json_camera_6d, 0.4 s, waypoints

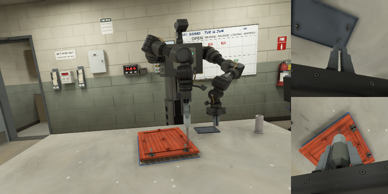R 215 85 707, 9 98 16, -27 18 -95, 34. L 479 185 926, 9 98 16, 99 -10 6, 7. Base. Camera 428, -9 -98 -16
{"right": {"position": [0.215, 0.085, 0.707], "rotation": [0.958, -0.044, -0.284, -0.271, 0.182, -0.945], "gripper": 0.034}, "left": {"position": [0.479, 0.185, 0.926], "rotation": [-0.080, -0.153, 0.985, 0.993, -0.101, 0.065], "gripper": 0.007}, "base": [0.000, 0.000, 0.000]}

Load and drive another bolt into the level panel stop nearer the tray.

{"right": {"position": [0.215, 0.088, 0.707], "rotation": [0.959, -0.044, -0.281, -0.269, 0.184, -0.945], "gripper": 0.024}, "left": {"position": [0.479, 0.186, 0.925], "rotation": [-0.079, -0.153, 0.985, 0.993, -0.101, 0.064], "gripper": 0.008}, "base": [0.000, 0.000, -0.001]}
